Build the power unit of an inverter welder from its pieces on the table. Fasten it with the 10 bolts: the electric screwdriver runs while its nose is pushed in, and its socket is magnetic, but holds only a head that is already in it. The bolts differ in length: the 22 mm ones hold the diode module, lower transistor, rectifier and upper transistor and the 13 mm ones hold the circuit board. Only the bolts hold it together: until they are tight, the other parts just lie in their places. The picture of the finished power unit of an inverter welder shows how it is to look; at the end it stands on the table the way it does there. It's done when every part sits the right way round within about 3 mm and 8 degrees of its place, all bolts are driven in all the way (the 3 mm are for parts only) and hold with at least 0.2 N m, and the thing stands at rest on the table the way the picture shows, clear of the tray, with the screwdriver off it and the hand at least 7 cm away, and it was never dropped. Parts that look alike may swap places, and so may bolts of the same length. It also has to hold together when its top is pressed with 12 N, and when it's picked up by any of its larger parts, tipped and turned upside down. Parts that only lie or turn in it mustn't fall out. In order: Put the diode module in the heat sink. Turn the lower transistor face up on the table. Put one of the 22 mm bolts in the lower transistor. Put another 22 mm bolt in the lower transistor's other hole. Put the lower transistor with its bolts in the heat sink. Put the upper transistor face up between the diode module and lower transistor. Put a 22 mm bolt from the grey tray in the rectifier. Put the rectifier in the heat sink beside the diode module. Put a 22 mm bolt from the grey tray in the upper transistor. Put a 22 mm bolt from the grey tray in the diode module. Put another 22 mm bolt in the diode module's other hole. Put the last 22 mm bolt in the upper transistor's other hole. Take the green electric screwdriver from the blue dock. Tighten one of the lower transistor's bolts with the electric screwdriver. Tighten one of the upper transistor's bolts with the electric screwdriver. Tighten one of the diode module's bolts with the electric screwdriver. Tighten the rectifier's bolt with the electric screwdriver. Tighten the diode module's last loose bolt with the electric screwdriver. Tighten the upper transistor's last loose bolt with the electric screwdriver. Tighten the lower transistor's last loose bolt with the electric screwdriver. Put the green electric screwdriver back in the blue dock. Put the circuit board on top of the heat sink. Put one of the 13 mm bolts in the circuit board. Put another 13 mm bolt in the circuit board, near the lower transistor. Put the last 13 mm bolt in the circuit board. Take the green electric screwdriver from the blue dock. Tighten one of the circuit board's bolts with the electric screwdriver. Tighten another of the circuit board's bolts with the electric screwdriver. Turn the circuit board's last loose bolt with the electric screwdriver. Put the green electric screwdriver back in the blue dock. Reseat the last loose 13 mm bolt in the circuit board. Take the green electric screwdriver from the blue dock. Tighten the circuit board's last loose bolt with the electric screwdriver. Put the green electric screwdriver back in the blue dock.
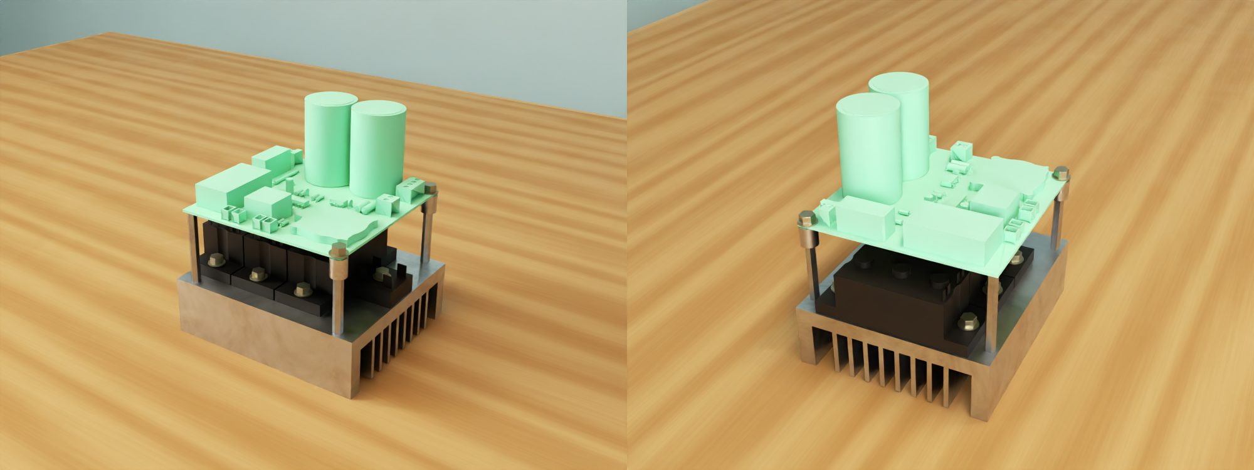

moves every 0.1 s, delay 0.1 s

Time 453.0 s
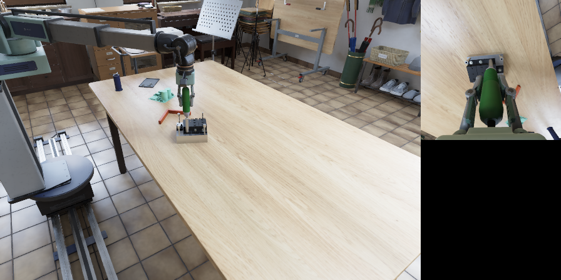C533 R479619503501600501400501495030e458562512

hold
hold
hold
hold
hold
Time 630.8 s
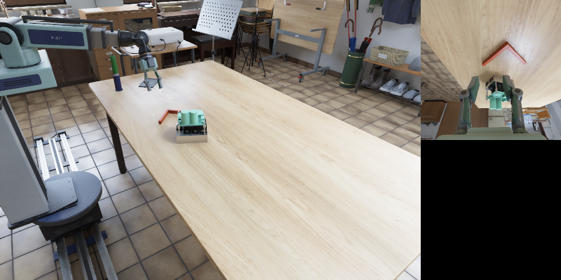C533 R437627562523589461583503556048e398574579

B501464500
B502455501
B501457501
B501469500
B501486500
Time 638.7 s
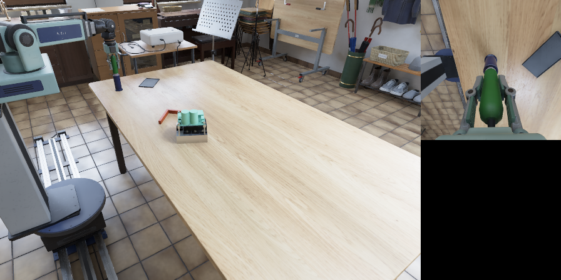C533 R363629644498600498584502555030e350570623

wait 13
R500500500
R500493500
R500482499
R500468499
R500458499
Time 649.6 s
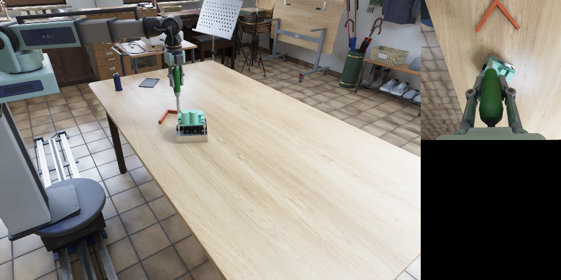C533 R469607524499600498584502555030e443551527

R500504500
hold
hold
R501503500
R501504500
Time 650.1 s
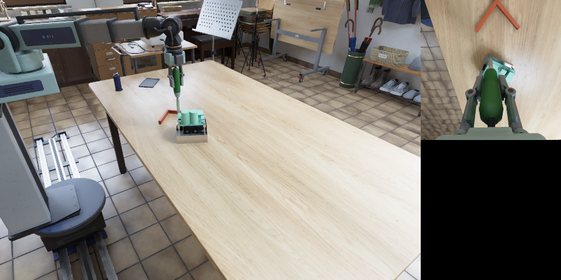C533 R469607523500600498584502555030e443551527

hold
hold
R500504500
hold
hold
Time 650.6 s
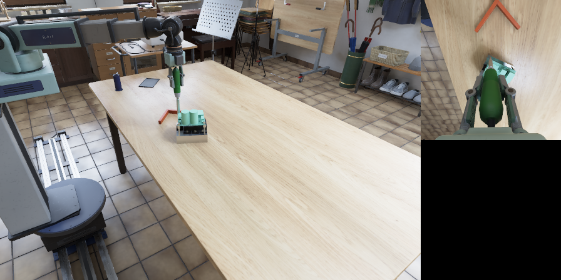C533 R469608523499600498584502555030e443552527

hold
R501504500
hold
hold
R500504500
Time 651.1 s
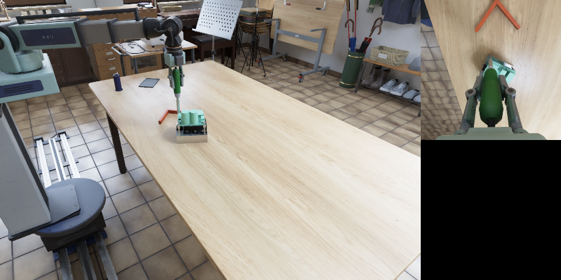C533 R469608523499600498584502555030e443552527

R500504500
hold
R500504500
hold
R501505500
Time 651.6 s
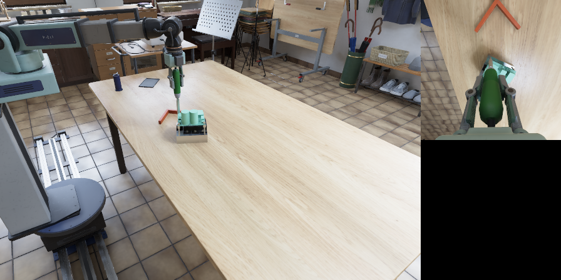C533 R469608523499600498584502555030e443552527

hold
hold
R500504500
hold
hold
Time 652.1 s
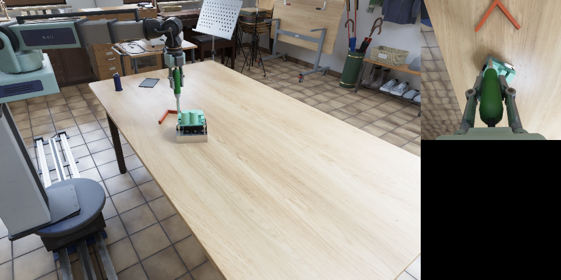C533 R469609523499600498584502555030e443553527

hold
hold
hold
hold
hold
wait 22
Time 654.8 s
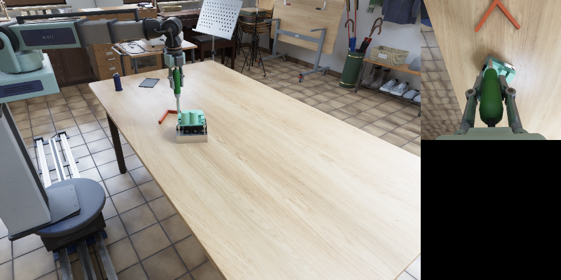C533 R469609523500600498584501555030e443553527

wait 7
R500499500
R500491500
R501482498
R501477495
R502478484
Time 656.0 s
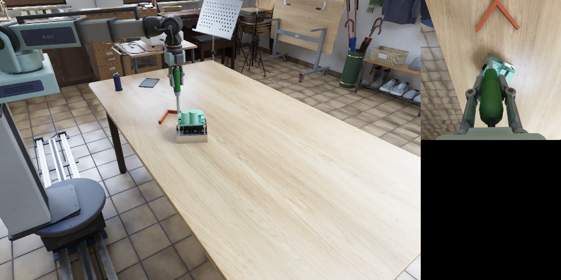C533 R470605523499600498584502555030e443551527

R503487472
R505495461
R506499455
R506500455
R506501456
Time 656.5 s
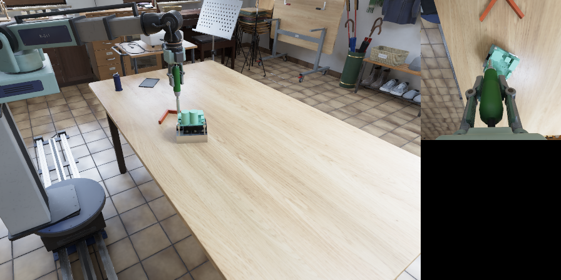C533 R471601510499600498584502555030e445546517

R505501462
R503500470
R502499480
R501499490
hold
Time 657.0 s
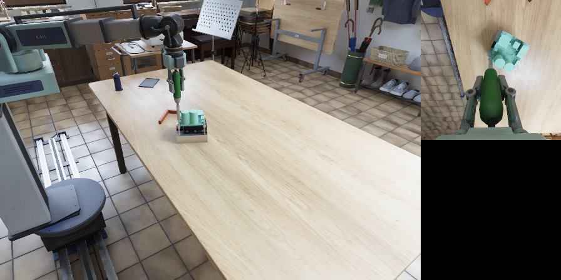C533 R473602496499600498584502555030e447547504

hold
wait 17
R499501499
R498503499501500500500
R498505499
R499506500
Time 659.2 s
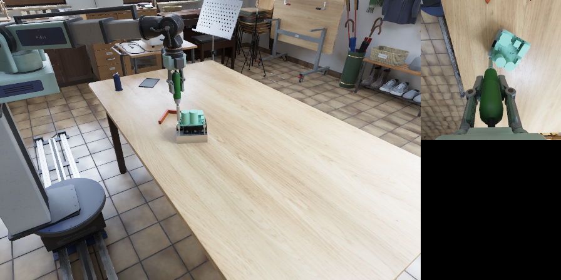C533 R473602496499600498584502555030e447547503

R499506500
R500505500
R500505500
R500504500
R500504500
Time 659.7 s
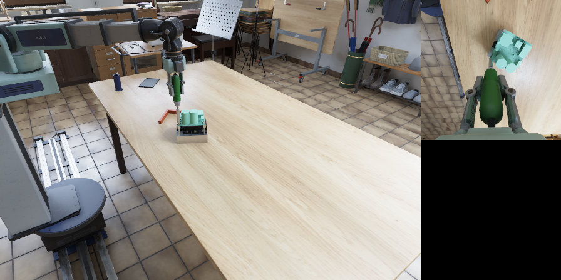C533 R472605496499600499584501555030e446549503

R499503500
R500504500
hold
R500504500
R500504500
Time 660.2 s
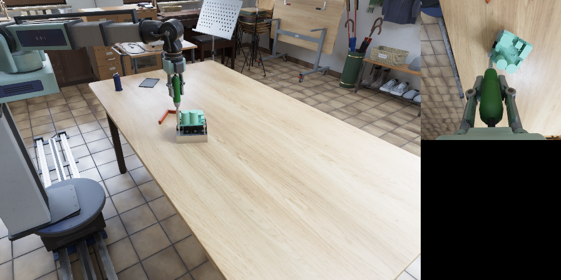C533 R472606496499600499584501555030e446550502

hold
hold
hold
hold
hold
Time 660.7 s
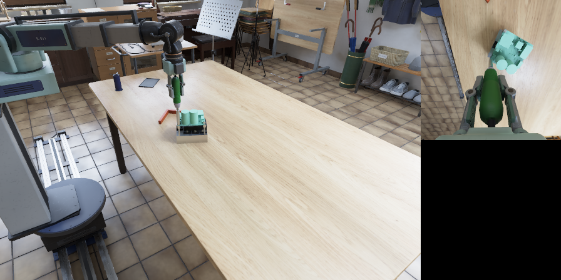C533 R472606496499600499584501555030e446551503

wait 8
R500502500
R500503500
hold
hold
R501503500
hold
hold
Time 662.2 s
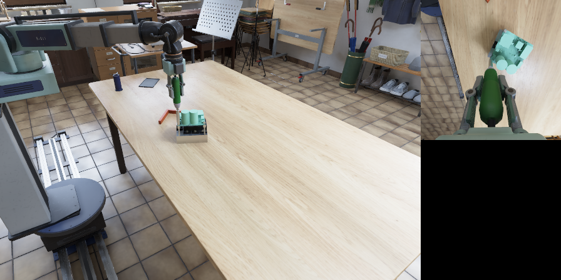C533 R472607496499600499584501555030e446551503

R500503500
hold
R500504500
hold
hold
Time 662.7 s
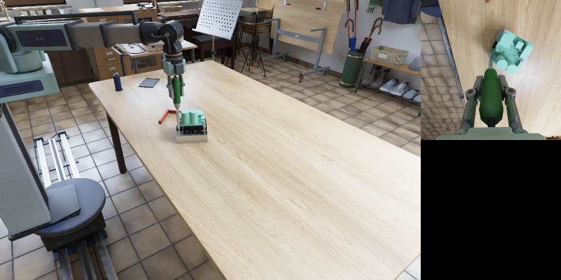C533 R472607496499600499584501555030e446551503

hold
R501504499
hold
hold
R500504500
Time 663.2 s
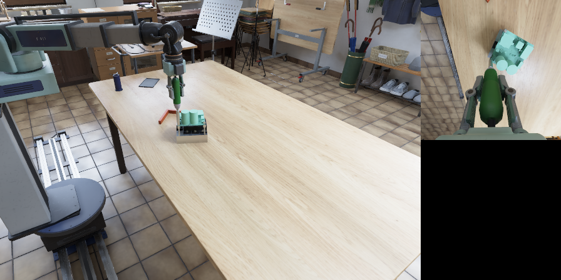C533 R472608496499600499584501555030e446552502

hold
hold
hold
R501504500
hold
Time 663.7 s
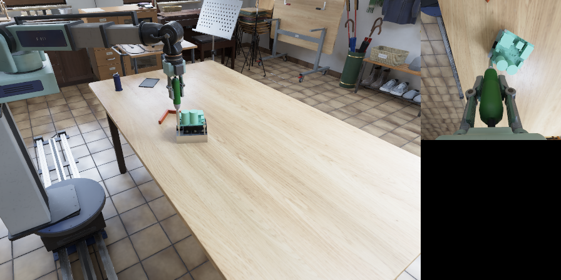C533 R472608496499600499584501555030e446552503

hold
R500504500
R500504500
hold
R501505499
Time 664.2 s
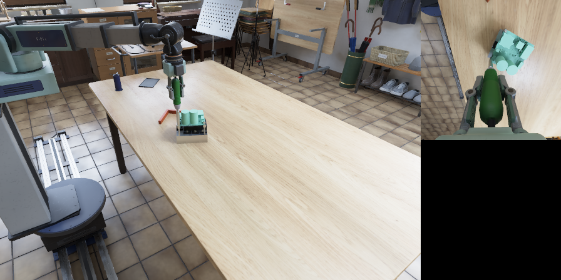C533 R472608496499600499584501555030e446552503

hold
hold
hold
R500503500
hold
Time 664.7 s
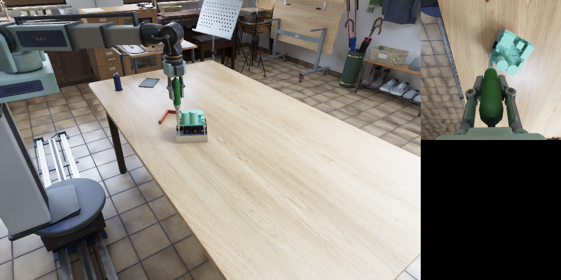C533 R472609496499600499584501555030e447553502

hold
hold
hold
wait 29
R501500500
R501491500
